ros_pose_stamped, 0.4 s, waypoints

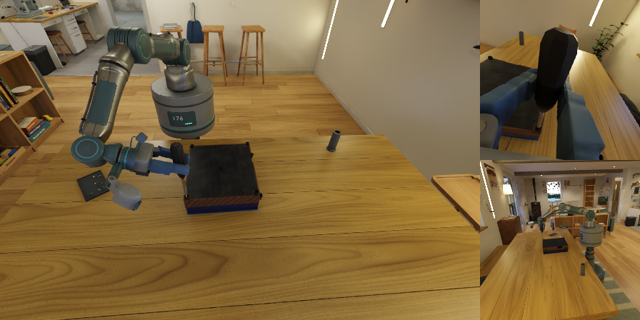R 743 107 1007, 0 95 -30, 100 0 -2, 31. Base. Camera 1224 226 1467, -74 7 -67, 7 100 2
pose: {position: {x: 0.7429, y: 0.1068, z: 1.0070}, orientation: {x: -0.575, y: -0.566, z: -0.413, w: 0.423}}
gripper: {position: 0.0311}
base: {forward: 0.0000, left: 0.0000, turn_left: 0.000}

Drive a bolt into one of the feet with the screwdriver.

pose: {position: {x: 0.7420, y: 0.1086, z: 1.0075}, orientation: {x: -0.576, y: -0.566, z: -0.412, w: 0.422}}
gripper: {position: 0.0004}
base: {forward: -0.0001, left: -0.0001, turn_left: 0.000}
